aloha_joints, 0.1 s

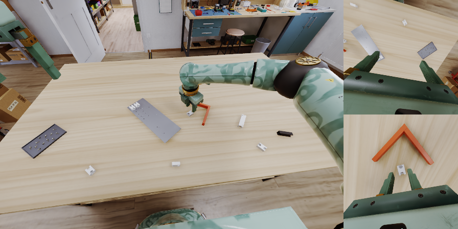R joints 99 23 -105 79 108 -93 -33, 586 -157 59, 10 -16 -98, -87 -50 -1, 37. L joints 136 55 -97 102 164 -134 99, 460 288 362, 0 0 -100, 0 100 0, 110. Torso joints 252. Base. Camera 179 -9 520, 62 -8 -78, -12 -99 0
[2.369, 0.956, -1.700, 1.787, 2.857, -2.338, 1.735, 1.00, 1.721, 0.402, -1.841, 1.386, 1.891, -1.630, -0.571, 0.33, 0.252, 0.000, 0.000, 0.000]

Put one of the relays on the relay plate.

[2.369, 0.957, -1.700, 1.787, 2.857, -2.339, 1.735, 1.00, 1.672, 0.445, -1.762, 1.318, 1.981, -1.584, -0.730, 0.33, 0.251, 0.000, 0.000, 0.000]
